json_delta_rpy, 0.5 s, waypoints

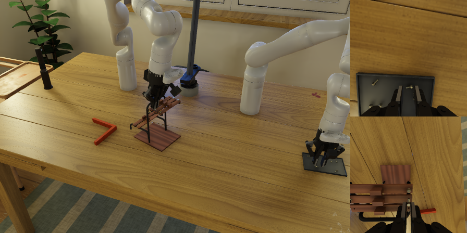R 475 28 218, -5 -18 -98, 95 -30 1, 6. L 372 637 41, 0 0 -100, 17 -99 0, 19. Camera 1344 449 814, -77 -30 -57, -36 93 -1

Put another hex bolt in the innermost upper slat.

{"right": {"position": {"x": 0.0, "y": 0.0, "z": 0.1}, "grip": 0.00}, "left": {"position": {"x": -1.7, "y": 3.9, "z": 0.1}, "rotation": {"roll": 0.1, "pitch": 0.0, "yaw": -32.4}}}
